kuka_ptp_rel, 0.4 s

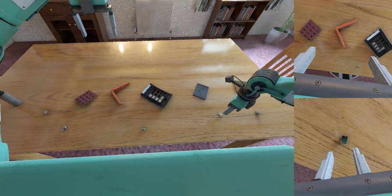R joints 102 89 -115 128 -98 80 0, 391 -436 73, 0 0 -100, 62 -78 0, 40. L joints 100 31 -71 87 -83 114 -121, 613 160 363, 0 0 -100, 0 -100 0, 110. Torso joints 555. Base. Head -3 54. Camera 127 -5 576, 58 -3 -81, -5 -100 0

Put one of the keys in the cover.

R: PTP_REL {A1 -4.07, A2 -3.07, A3 -1.65, A4 -2.35, A5 -2.93, A6 -4.74, A7 19.82}
R: GRIP(26.6)
L: PTP_REL {A1 -0.38, A2 0.21, A3 -0.10, A4 0.45, A5 -0.19, A6 -0.34, A7 0.11}
SET_torso({t1 4.6})
